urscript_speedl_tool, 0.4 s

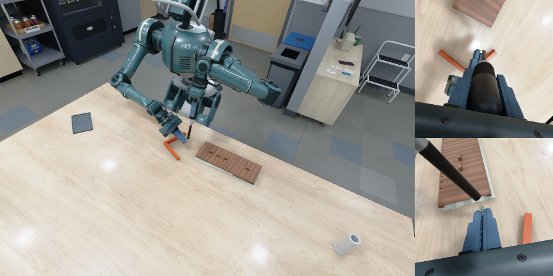R -44 783 739, 71 58 -40, -49 0 -87, 2. L -7 623 765, -14 96 -25, -22 -27 -94, 32. Base. Camera 1612, 6 71 70, 100 -9 0

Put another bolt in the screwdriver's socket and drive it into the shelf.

speedl(in_tool([0.000, 0.000, 0.000, 0.00, 0.00, 0.00]), a=5) # right
rq_move(255) # right
speedl(in_tool([0.000, -0.009, 0.020, 0.01, -0.07, -0.15]), a=5) # left
rq_move(255) # left
set_base([0.000, 0.000, 0.000])
